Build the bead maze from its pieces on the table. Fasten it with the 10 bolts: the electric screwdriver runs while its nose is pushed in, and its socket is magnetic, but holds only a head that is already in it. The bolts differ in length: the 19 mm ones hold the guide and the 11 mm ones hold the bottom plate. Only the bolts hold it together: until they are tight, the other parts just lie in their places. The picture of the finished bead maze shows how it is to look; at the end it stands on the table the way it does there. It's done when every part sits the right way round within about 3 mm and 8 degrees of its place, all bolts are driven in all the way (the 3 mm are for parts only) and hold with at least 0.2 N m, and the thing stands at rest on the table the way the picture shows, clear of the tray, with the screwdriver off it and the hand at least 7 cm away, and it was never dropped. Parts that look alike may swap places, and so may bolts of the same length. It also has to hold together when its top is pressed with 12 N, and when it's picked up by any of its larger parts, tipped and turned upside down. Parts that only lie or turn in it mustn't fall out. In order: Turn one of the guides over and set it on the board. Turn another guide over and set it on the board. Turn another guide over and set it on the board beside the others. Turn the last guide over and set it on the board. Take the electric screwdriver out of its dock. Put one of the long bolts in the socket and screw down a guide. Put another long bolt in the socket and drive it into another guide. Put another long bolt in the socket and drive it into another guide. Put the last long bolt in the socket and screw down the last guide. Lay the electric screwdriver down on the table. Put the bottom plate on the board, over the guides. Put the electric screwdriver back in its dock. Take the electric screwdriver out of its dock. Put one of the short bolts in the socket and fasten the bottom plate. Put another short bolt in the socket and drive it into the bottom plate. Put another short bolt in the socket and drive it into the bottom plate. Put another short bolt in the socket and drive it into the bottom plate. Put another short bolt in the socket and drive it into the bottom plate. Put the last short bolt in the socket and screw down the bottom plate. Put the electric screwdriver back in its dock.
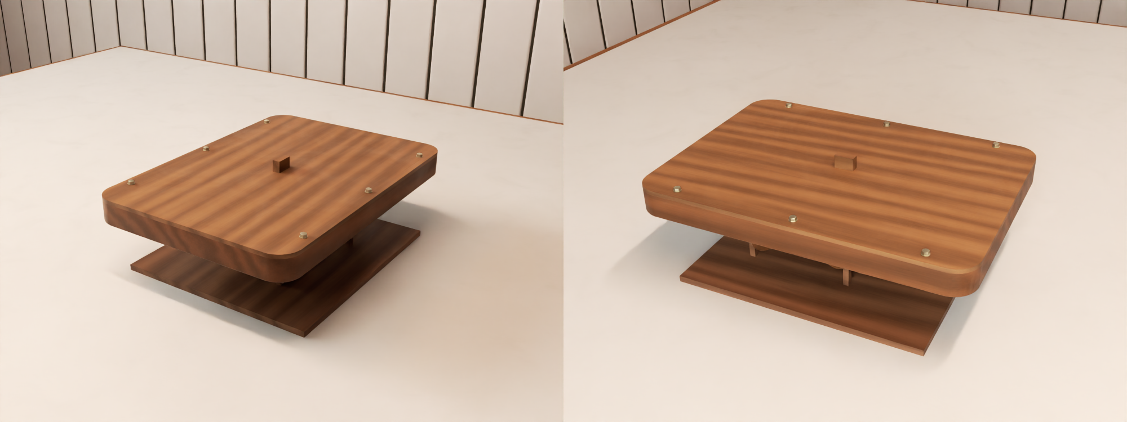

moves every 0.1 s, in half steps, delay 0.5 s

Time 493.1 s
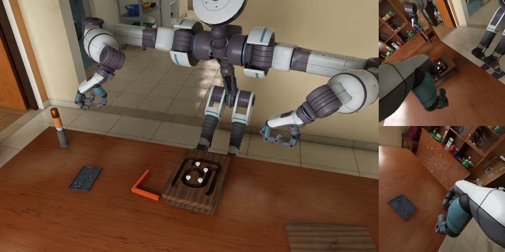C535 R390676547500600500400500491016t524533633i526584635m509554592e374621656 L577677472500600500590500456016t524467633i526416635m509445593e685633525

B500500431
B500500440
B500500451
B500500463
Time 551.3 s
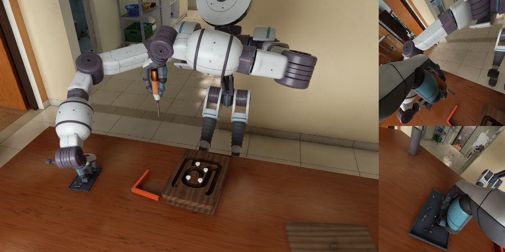C535 R385745504500600500519500598000t525550632i528567634m509555580e386643574 L468644523502600496562495422024t521463653i533418654m508417654e588608486

Ri501496498
hold
hold
Ri500497499
Rt500503499m500500501
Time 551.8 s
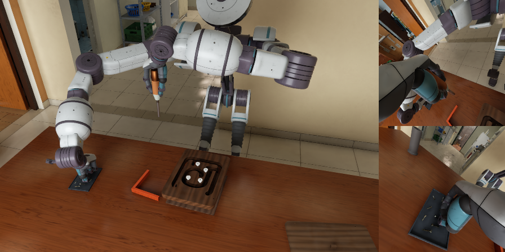C535 R385745504500600500519500598000t524550632i528567634m509556579e386643574 L468644523502600496562495422024t521463653i533418654m508417654e588608486

Rt500502499i500498499m500499502
Rm500499503 Li498513497
Ri500498499m500499503
Rm500500503
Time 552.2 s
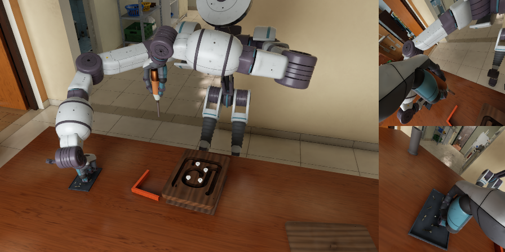C535 R385745504500600500519500598000t524551632i528567634m509556579e386643574 L468644523502600496562495422024t521463653i533418654m508417654e588608486

hold
hold
Rm500500501 Lt504474491
hold
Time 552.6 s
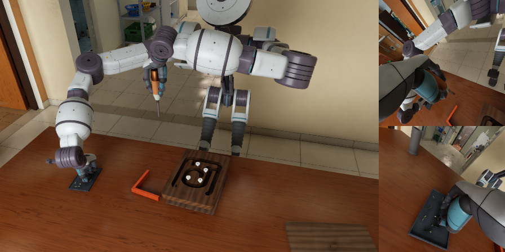C535 R385745504500600500519500598000t524550632i528567634m509555581e386643574 L468644523502600496562495422024t521463653i533418654m508417654e588608486

Rt501502499
hold
hold
hold
hold
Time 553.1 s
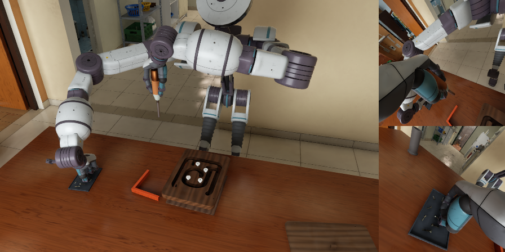C535 R385745504500600500519500598000t524550632i528567634m509555584e386643574 L468644523502600496562495422024t521463653i533418655m508417654e588608486

hold
hold
hold
hold
Lm500513495
hold
Lt503474491
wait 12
Li498513496
hold
hold
R500498500
R500494500i500499500
R500484500m500500499
R500470500i500498500m500500498
R503456501499500498500
R510446502499500494500
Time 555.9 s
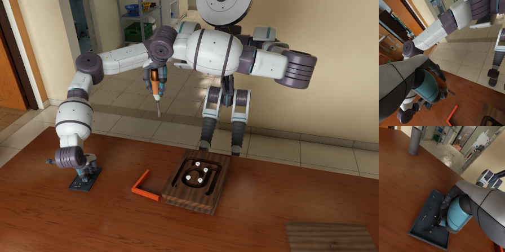C535 R385745504500600500519500598000t525550632i528567634m509555584e386643574 L468644523502600496562495422024t521463653i533418654m509417654e588608486

R524440504501500484500
R540438506503498472500
R558442506502498462500
R572446508502498453500e492494515
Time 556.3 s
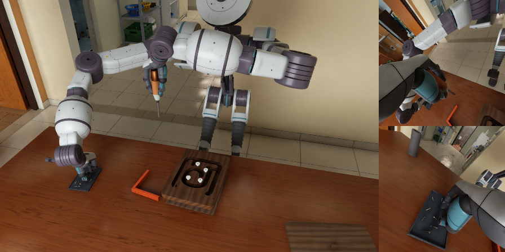C535 R385742504500600500519500598000t525550633i528567635m509555583e386642575 L468644523502600496562495422024t521463653i533418654m509417654e588608486

R581448513502498448500 Le500500500
R583448512503498446500m500500501e495508513
R582446510501498445500
R585458516501498446500
